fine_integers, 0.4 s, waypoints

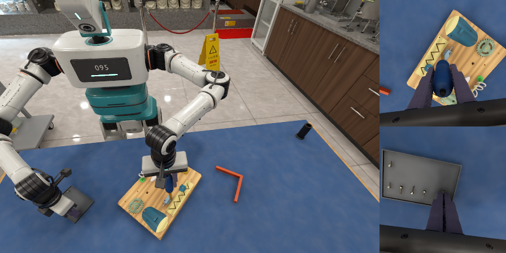R 531 -171 16, 1 0 -100, 55 83 1, 2. L 530 216 173, 0 0 -100, 2 -100 0, 32. Base. Camera 801 238 768, -67 12 -73, 15 99 2
53121,-17128,1554,9058,30034,70,174,53020,21557,17347,-31367,-264,47,3238,0,0,0

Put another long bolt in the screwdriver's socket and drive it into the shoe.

53182,-17092,1520,9060,30047,59,0,53020,21563,16934,-31435,-266,-21,2259,-4,0,-3
